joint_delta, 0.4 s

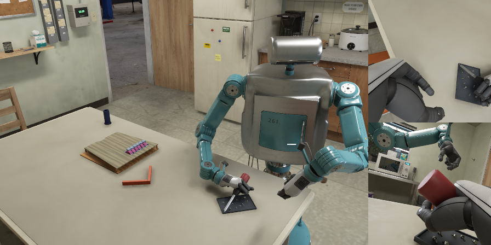R joints 3 30 -18 99 110 -49 -62, 385 -95 22, -3 76 -65, 61 52 59, 0, tips 35 64 102, 20 38 67, 6 38 66. L joints 65 13 -37 75 70 -99 35, 510 35 178, -66 -34 -68, -74 44 50, 14, tips 15 -26 124, 15 -68 125, 7 -44 74. Torso joints 267. Base. Camera 1510 19 899, -85 -31 -43, -33 94 -3

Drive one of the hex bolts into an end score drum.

R502502500501499500503500t500501499i502510491m500508493 L500500500500500500500499t500500500i500500500m500500500 B500500500
